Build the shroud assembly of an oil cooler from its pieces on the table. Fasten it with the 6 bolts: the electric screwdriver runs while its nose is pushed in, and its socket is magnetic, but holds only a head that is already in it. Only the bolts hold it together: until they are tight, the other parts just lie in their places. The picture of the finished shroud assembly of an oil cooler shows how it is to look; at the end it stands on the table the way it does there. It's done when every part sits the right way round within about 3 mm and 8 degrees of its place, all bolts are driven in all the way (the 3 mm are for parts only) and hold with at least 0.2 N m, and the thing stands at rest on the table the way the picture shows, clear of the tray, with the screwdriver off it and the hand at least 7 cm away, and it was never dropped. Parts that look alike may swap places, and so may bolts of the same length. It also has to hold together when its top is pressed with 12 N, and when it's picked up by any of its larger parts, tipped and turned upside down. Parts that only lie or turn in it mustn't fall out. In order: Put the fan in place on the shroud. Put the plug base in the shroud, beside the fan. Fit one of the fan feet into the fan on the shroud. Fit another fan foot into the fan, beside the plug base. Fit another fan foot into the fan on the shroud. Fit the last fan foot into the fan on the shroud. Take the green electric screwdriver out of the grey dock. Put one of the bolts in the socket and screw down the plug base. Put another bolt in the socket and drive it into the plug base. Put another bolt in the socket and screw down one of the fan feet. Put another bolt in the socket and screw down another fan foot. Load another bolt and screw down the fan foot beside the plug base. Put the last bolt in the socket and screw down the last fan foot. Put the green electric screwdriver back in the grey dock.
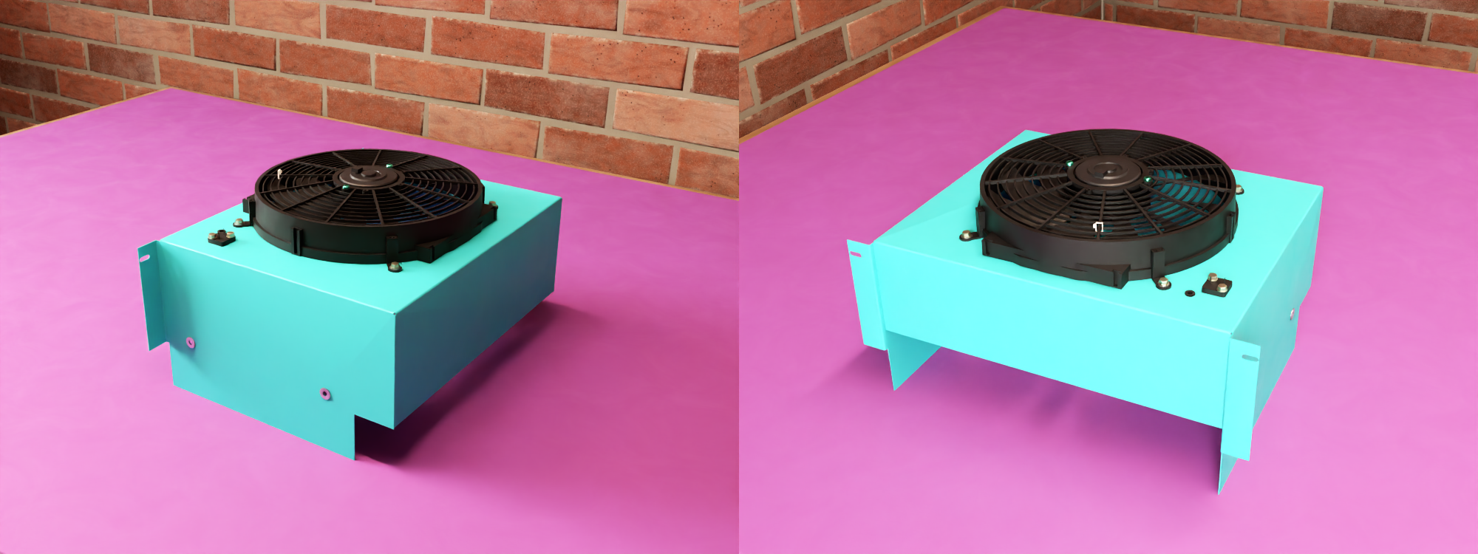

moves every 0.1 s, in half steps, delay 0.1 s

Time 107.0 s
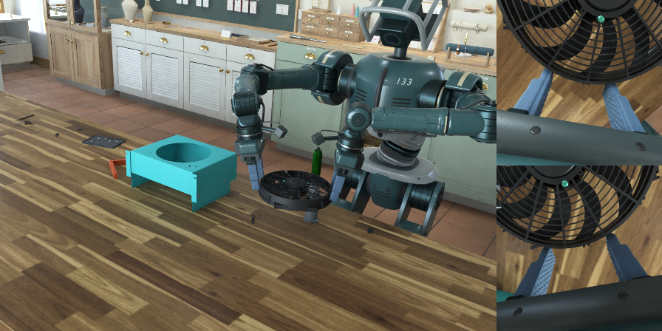C523 R513647568520598497482500402063e508595645 L562649561483599504515499599062e646590546

B500491500
B500491500
B500491500
B500490501
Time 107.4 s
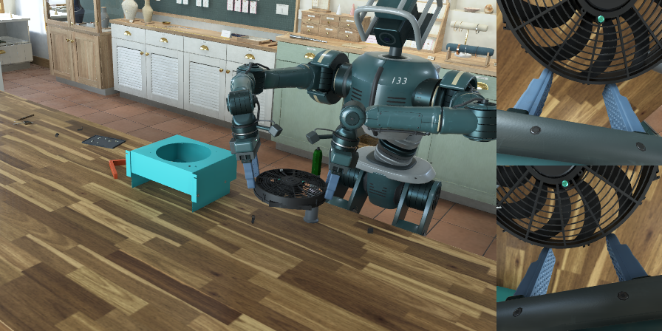C523 R510647570520598497482500402063e505595647 L559649563483599504515499599062e643590548

B500490501
B500490500
B500489500
B500489500
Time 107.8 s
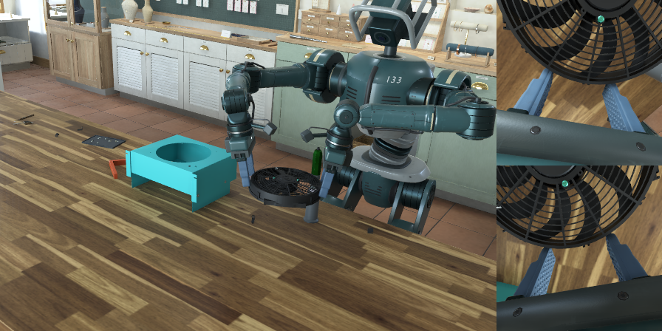C523 R506647572520598497482500402063e502595649 L555649566483599504515499599062e640590551

B500489500
B500490500
B500490500
B500490500
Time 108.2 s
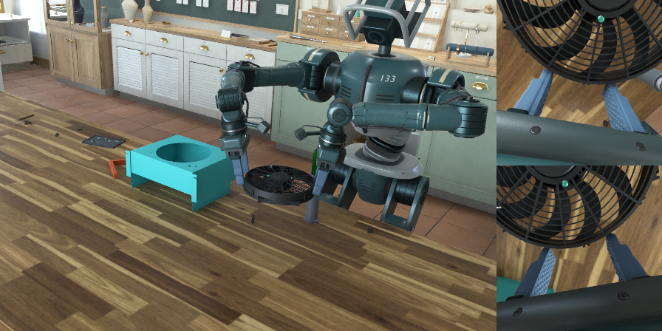C523 R503647575520598497482500402063e498595652 L551649569483599504515499599062e636590554

B500489500
B500490500
B500490500
B500491500
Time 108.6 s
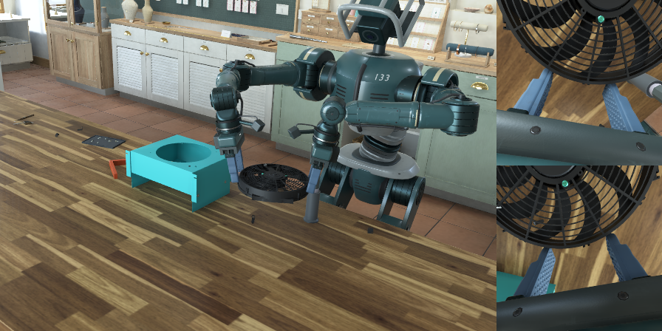C523 R499647578520598497482500402063e494595655 L548649572483599504515499599062e632590557

B499491500
B499492500
B500492501
B501493501
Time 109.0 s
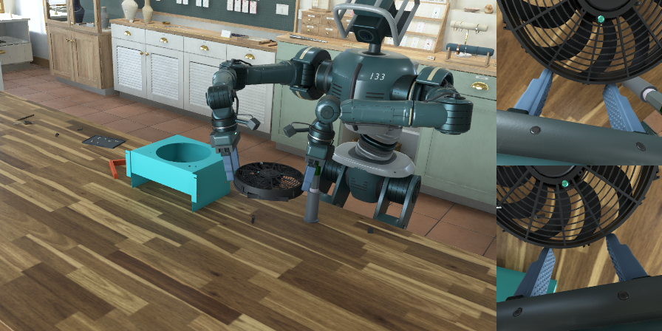C523 R496647580520598497482500402063e491595658 L545649574483599504515499599062e629590559

B500493500
B500494500
B500495500
B500496500
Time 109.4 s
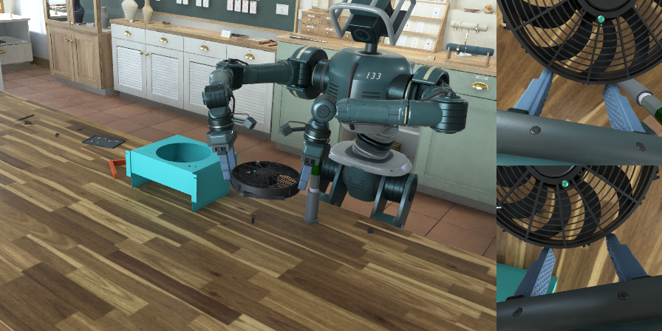C523 R494647582520598497483500402063e489595659 L543649576483599503514499599062e627590561

B500496500
hold
B500498500
hold
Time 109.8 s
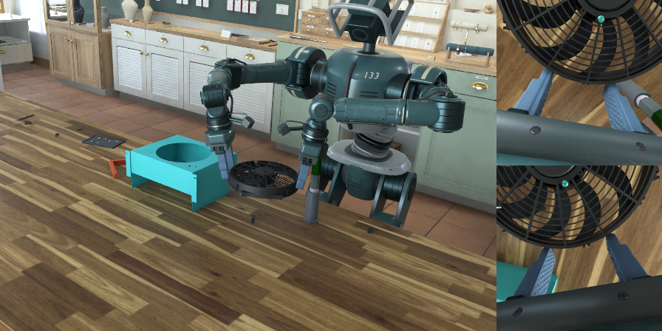C523 R493647583520598497483500402063e488595660 L542649576483599503514499599062e626590562

hold
B500499500
hold
B500498500
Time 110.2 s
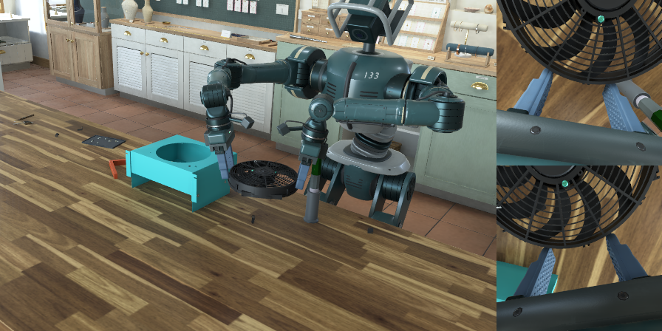C523 R492647583520598497483500402063e487595660 L541649577483599504514499599062e625590562

B500497500
B500496500
B500495500
B500495500
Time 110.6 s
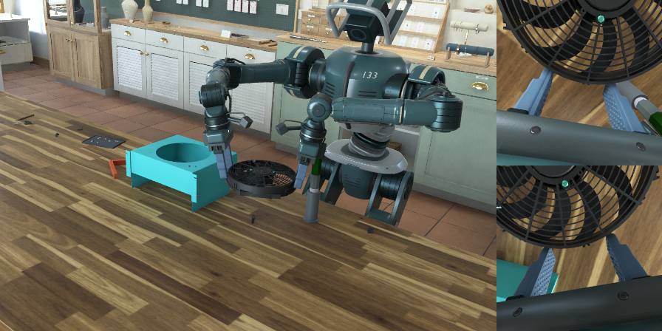C523 R491647584520598497483500402063e486595661 L540649577483599504514499599062e624590563

B500494500
B500493500
B500493500
B500493500
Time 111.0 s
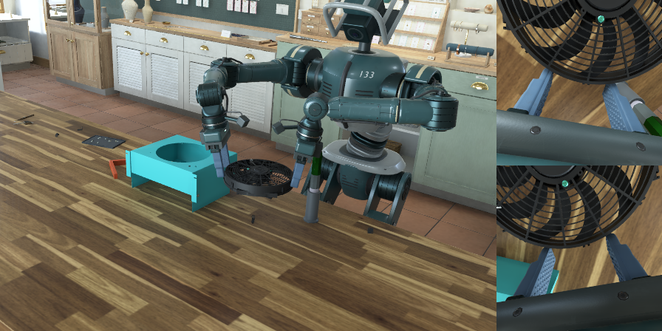C523 R489647585520598497483500402063e484595663 L538649579483599504514499599062e622590564

B500492500
B500491500
B500490500
B500490500
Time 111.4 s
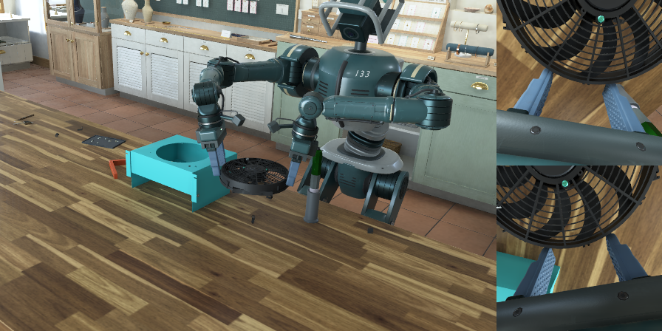C523 R486647588520598497483500402063e481595665 L535649581483599504514499599062e619590567

B500490500
B500490500
B500490500
B500489501
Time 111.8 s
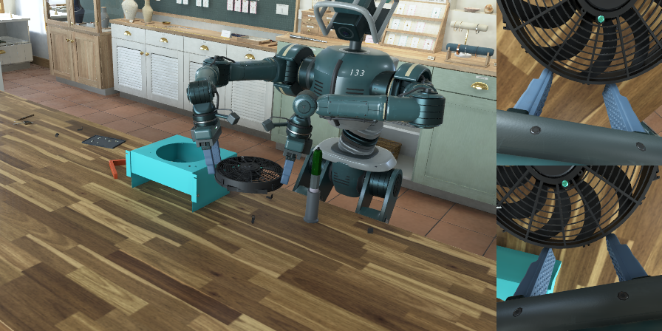C523 R482647590520598497483500402063e478595667 L531649584483599504514499599062e616590569

B499489501
B499489500
B500490500
B500490500
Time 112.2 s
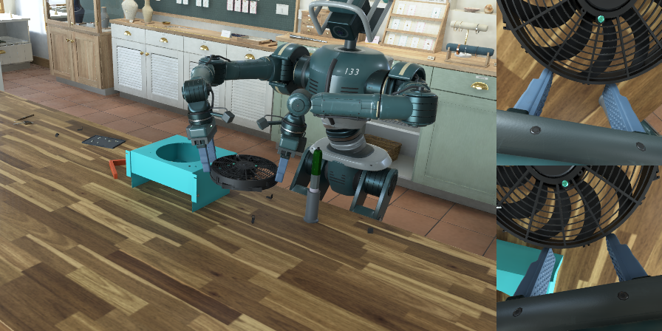C523 R479647593520598497483500402063e474595670 L528649587483599503514499599062e612590572

B500490500
B500490500
B500490500
B500490500
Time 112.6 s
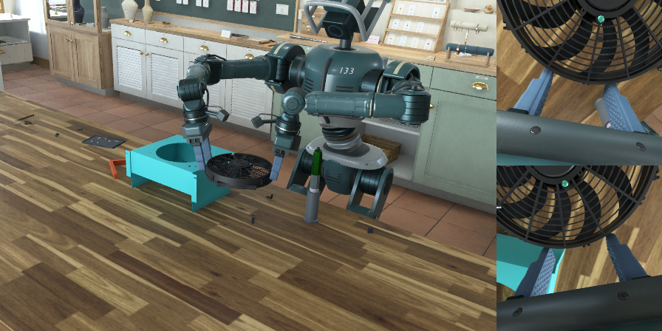C523 R475647596520598497483500402063e470595673 L524649590483599503514499599062e609590575

B500491500
B500492500
B500492500
B500492500
